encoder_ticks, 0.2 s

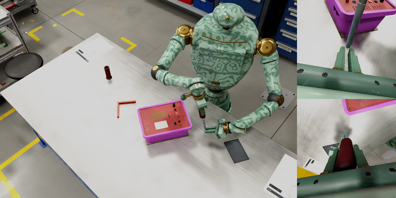R joints 81 20 -65 96 122 -122 -8, 480 -35 262, 0 22 -98, -86 -49 -10, 35. L joints 44 27 -55 83 112 -64 131, 480 14 80, 0 -84 -55, -100 0 0, 9. Torso joints 329. Base. Camera 1463 47 1521, -60 -24 -76, -31 95 -6
2967,2281,1308,3138,3438,665,1959,35,2548,2358,1426,2993,3321,1320,3538,9,329,0,0,2048

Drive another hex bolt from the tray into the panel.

2976,2285,1307,3141,3449,663,1963,22,2548,2375,1416,3013,3291,1315,3526,10,329,0,0,2048
